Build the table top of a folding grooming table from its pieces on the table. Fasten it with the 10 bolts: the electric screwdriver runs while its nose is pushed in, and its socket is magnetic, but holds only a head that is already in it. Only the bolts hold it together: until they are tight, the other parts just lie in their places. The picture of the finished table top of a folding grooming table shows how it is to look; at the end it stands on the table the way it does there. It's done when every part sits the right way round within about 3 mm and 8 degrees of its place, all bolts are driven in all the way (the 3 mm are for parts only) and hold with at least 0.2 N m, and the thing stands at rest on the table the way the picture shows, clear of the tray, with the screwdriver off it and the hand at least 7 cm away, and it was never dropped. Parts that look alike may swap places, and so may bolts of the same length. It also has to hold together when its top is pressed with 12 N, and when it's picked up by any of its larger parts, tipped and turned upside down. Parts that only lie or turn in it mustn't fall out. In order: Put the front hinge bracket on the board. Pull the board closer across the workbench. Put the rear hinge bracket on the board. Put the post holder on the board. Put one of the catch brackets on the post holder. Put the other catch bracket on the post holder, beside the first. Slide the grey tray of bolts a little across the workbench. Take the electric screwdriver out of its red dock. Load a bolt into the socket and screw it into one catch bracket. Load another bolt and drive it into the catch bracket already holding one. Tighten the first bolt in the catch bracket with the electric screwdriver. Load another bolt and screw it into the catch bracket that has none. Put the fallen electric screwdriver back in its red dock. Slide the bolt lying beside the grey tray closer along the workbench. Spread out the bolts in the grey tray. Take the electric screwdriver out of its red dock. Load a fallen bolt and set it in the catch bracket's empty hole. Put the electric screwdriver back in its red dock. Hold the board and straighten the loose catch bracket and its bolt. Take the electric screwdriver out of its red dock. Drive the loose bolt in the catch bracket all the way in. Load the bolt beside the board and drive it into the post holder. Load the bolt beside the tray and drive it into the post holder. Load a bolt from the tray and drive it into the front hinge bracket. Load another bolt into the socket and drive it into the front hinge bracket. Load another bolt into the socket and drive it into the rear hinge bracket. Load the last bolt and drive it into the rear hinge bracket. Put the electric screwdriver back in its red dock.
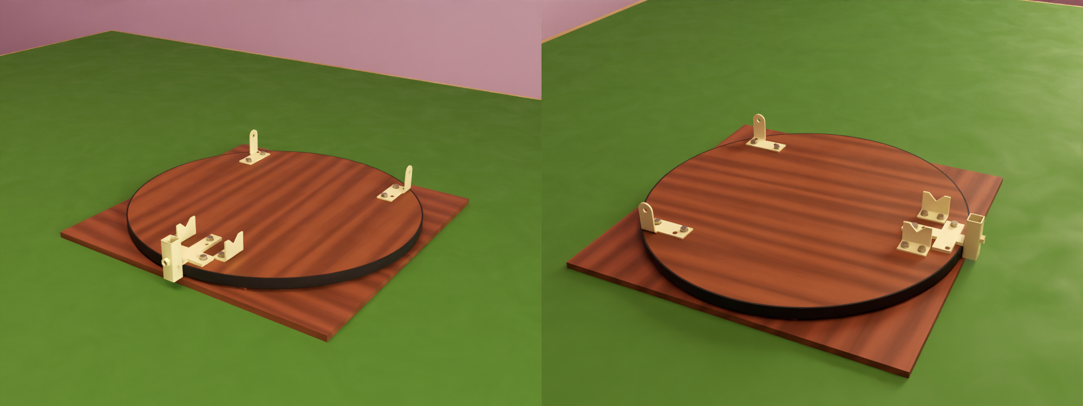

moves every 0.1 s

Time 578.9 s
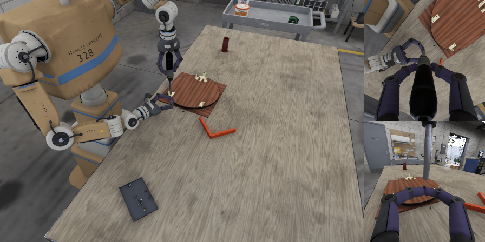C545 R485677469576498565565500424000t500493630i500506630e384662396 L485637468502600499588499548023t500519646i500479646e470555521

R500505503500506500500 L500499502500483500500
L500499502500482500500
R499500501 L500499502500481500500
L500498501500484500500e497498498
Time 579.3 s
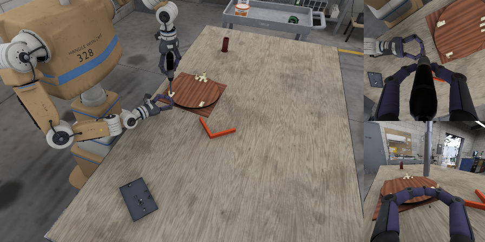C545 R486678469578498562562500422000t500493630i500506630e382663399 L485637468502600499571499570023t500519646i500479646e471556521

L499498501500487499500
L498498502500492499500
L499498502500497500500
hold
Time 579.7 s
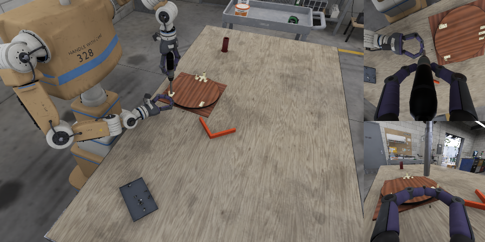C545 R486678469578498562562500422000t500493630i500506630e382663399 L486637468502600500564499577023t500519646i500479646e470555521

hold
hold
hold
hold
hold
hold
hold
hold
hold
hold
hold
hold
hold
hold
hold
hold
hold
hold
hold
hold
hold
hold
hold
hold
Ri500487490
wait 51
Rt500506497
hold
hold
hold
hold
hold
hold
hold
hold
hold
hold
hold
hold
hold
hold
hold
hold
hold
hold
hold
hold
hold
hold
hold
hold
hold
hold
hold
hold
hold
R500496501
R500493500500499500500
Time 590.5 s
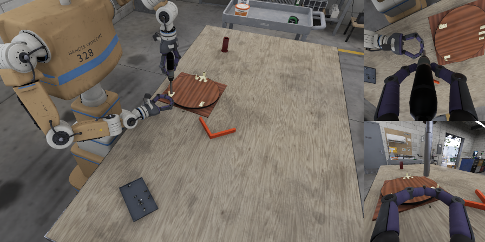C545 R486678469578498562562500422000t500493630i500506630e382663399 L486637468502600500564499577023t500519646i500479646e470555521

R501490500500498500500
R502489500500498500500
R502490500500498500500
R500492500
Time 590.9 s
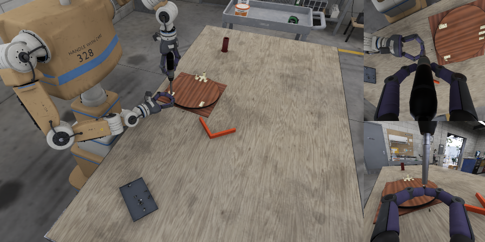C545 R487674469577498564564500423000t500493630i500506630e384662397 L486637468502600500564499577023t500519646i500479646e470555521

R499494500
R499496500
R500497500499497500500
R500498501499490500500
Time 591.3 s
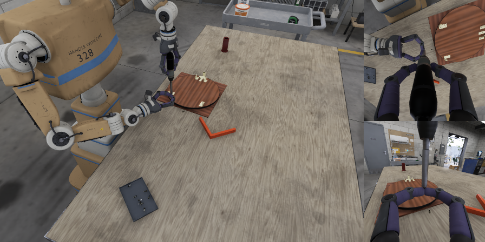C545 R487672469575498566566500425000t500493630i500506630e385662396 L486637468502600500564499577023t500519646i500479646e470555521

R500498501500484500500
R500499500500483500500
R499498500500489500500
R498498501500502500500
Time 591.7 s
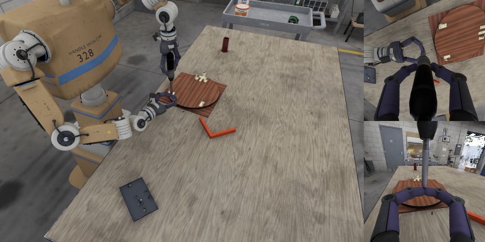C545 R487673469560498580580500440000t500493630i500506630e393656391 L486637468502600500564498577023t500519646i500479646e470555521

R499498501500513500500
R499498501500517500500
R499498502500518500500e479514517
R499498502500518500500
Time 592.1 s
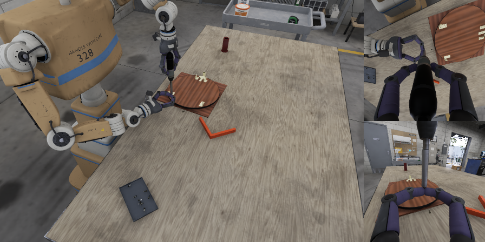C545 R487672469574498568568500426000t500493630i500506630e384662396 L485637468502600500564498577023t500519646i500479646e470555521

R499498502500518499500
R498498502500518499500
R498499501500512500500
R499499500500498500500
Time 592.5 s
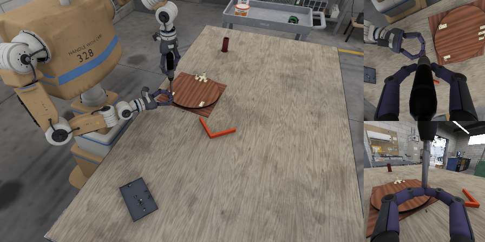C545 R487672469589498546546500411000t500493630i500506630e377666406 L485637468502600500564498577024t500519646i500479646e470555521

R500500499500490500500
hold
hold
hold
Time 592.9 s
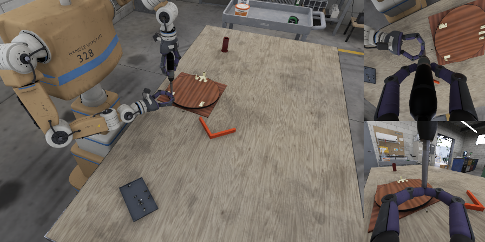C545 R487672468584498554554500416000t500493630i500506630e379665402 L486638468502600500564499577023t500519646i500479646e470555521

hold
hold
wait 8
R499498501t500503498i500492494
Rt500501500i500499500
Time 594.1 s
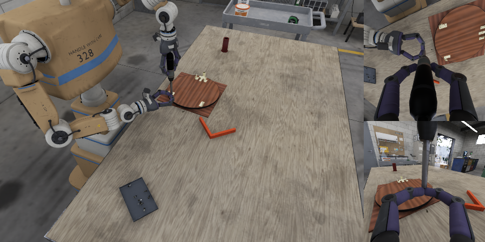C545 R487672469584498554554500416000t500493630i500506630e379665402 L486638468502600500564499577023t500519646i500479646e470555521

Rt500498500i500502500
Rt500496500i500504500
Rt500490500i500510500
Rt500492500
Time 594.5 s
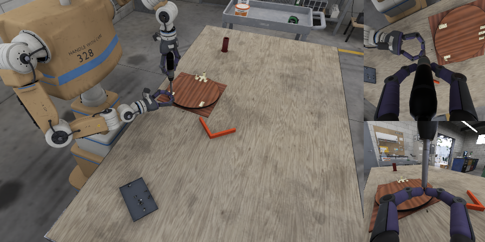C545 R487672469584498554554500416004t500489630i500509631e379665402 L486637468502600500564499577023t500519646i500479646e470555521

Rt500495500i500506500
hold
hold
hold
hold
hold
hold
hold
hold
hold
hold
hold
hold
hold
hold
Li500536482
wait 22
R497499498
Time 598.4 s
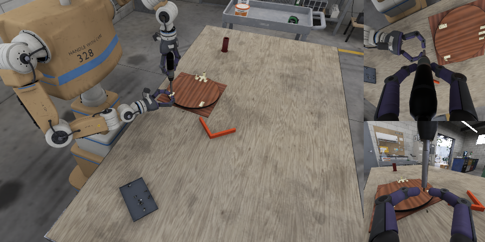C545 R487672469584498554554500416015t500484630i500515631e379665402 L486637468502600500564499577023t500519646i500479646e470555521

R493499495500499500500
R488499490499498500500 L500499504
R483500482498497501500 L502500508500501500500
R481503473497494502500t500502499i500498499 L507502516500503500500
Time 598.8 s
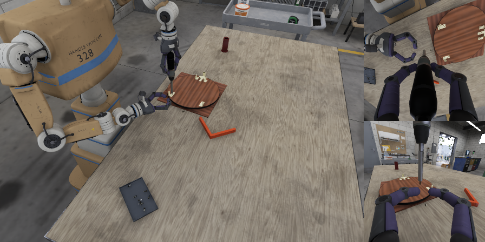C545 R481673462582500557557499418015t500484630i500515631e375664396 L487638471502600500565499576023t500519646i500479646e471555522

R483506465495489503500t500505498i500494497 L513506526500505500500
R488507459493486505500t500507497i500490495e506472449 L517509534500506500500e512501529
R491508453491484508500t500508496i500488494 L521510541500507500500
R492508450489485510500i500491496 L524510546500508500500
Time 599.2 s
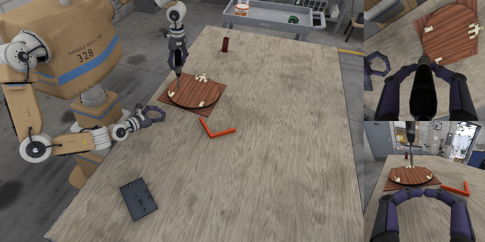C545 R476677443569515571572496431000t500491626i500505626e376654376 L495643486502600500572499569023t500519646i500479646e476556535

R492508449487487512500t500496503i500506504 L524512548500509500500
R491508449486489514500t500495504 L522512548500509500500
R491509448485492515500 L521512547500509500500
R491510447484495516500i500503502 L522512547500509500500
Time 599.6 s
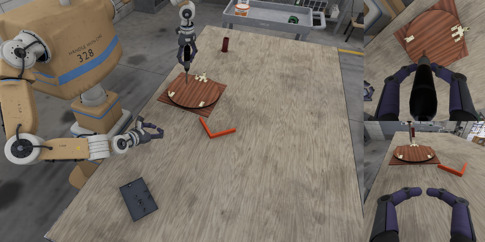C545 R472682421553543573582498442008t500487630i500512630e381638362 L505649507501600499581500558023t500519646i500479646e479559552

R491510449484498516500 L522512546501508500500e505514530
R492510452484501517500 L522511545501508499500e505518528
R492509452483504517500 L522511545500509499500
R491509450483508517500 L520510543500508500500
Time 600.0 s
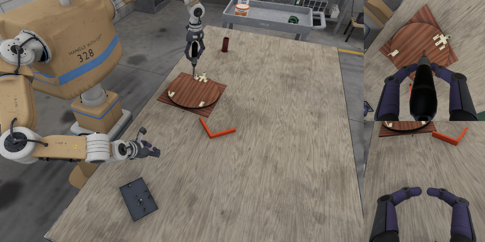C545 R469688399542570558579504439009t500487630i500512631e386627356 L515655527501600498588500547023t500519646i500479646e480566566

R491509449483511517500 L518508539501507500500e501513517
R491509449484514516500 L514506530501506499500
R491510451484516515500 L509503518
R492510452485517514500 L504500509500502499500
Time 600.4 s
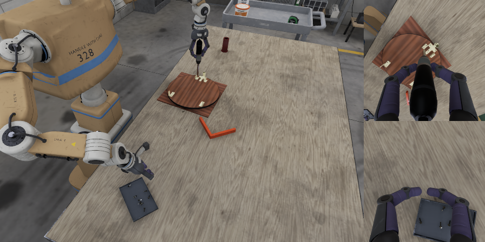C545 R465693376533589532563504422009t500487630i500512631e389620355 L521658538501600499591499541023t500519646i500479646e480570573

R493509456487518513500
R494507462489517511500
R496506472492513507500
R498503484494508504500
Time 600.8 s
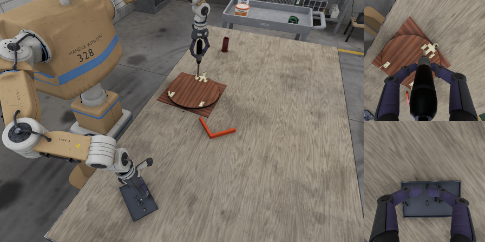C545 R463697361526596513544501410009t500487630i500512631e394618356 L521658538502600499592499540023t500519646i500479646e480570573

R499500494497504502500
R499499499
hold
hold
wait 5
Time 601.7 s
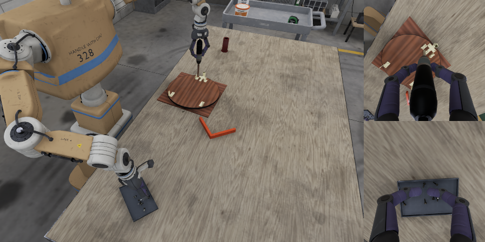C545 R463697360525596511543500410009t500487630i500512631e395618356 L521658538502600499592499540023t500519646i500479646e480570573

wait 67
L498500501
L495507502
L493513502
L495510502
